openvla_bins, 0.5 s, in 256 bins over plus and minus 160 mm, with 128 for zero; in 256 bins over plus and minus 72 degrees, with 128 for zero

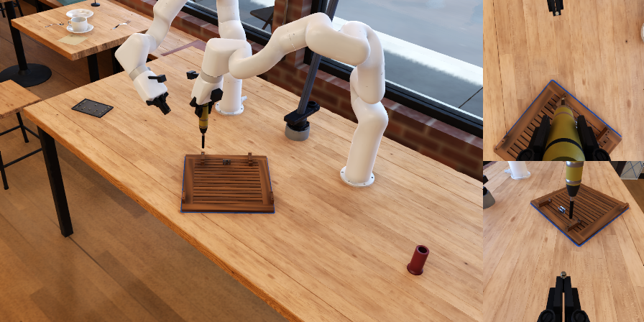R -299 -206 1916, 59 81 1, -61 45 -65, 2. L -133 -185 1743, -23 64 73, 74 -38 56, 33. Camera 1137, 6 -80 -60

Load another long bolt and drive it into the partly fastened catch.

128 128 128 128 128 128 0 114 79 118 139 134 158 0
